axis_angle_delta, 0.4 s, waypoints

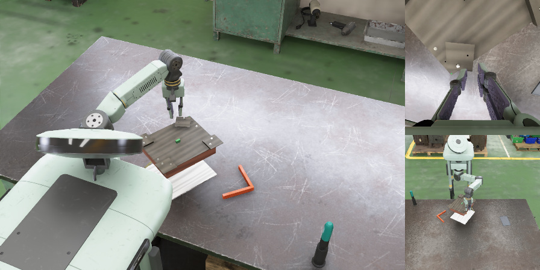R 800 108 223, 1 -3 -100, -40 92 -3, 22. Base. Camera -470 -560 1448, 67 29 -69, 39 -92 -1

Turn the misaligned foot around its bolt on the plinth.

position: -0.4 -1.1 1.0; rotation: 0.02 0.04 1.00 23.5; gripper: 7.6
